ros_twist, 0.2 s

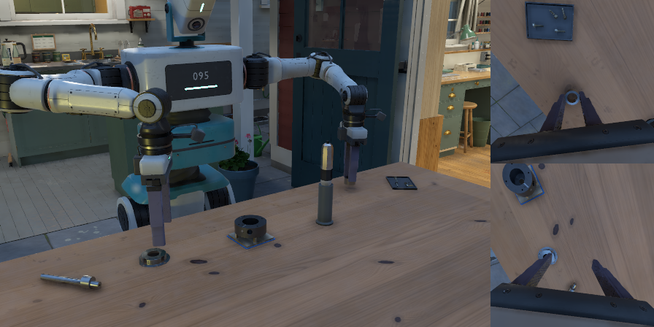R 461 -265 122, 0 0 -100, 87 -50 0, 100. L 290 450 48, 0 -1 -100, 89 -45 1, 35. Base. Camera 1305 -593 540, -81 51 -30, 54 84 -1

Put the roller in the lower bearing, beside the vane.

right_twist: {linear: {x: 0.000, y: 0.000, z: 0.000}, angular: {x: 0.00, y: 0.00, z: 0.00}}
right_gripper: {position: 0.100}
left_twist: {linear: {x: 0.000, y: -0.060, z: 0.043}, angular: {x: -0.22, y: 0.03, z: 0.58}}
left_gripper: {position: 0.000}
cmd_vel: {linear: {x: 0.000, y: 0.000}, angular: {z: 0.00}}
